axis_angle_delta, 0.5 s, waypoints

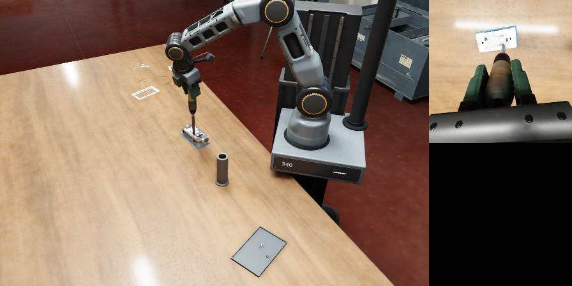R 54 -416 230, -21 16 -96, 61 79 -1, 30. Base. Camera 1202 -32 934, -76 -20 -61, -25 97 0

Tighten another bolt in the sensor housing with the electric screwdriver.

position: -0.1 0.0 -0.9; rotation: 1.00 -0.03 0.05 0.1; gripper: 0.0
base: 0.0 0.0 0.0
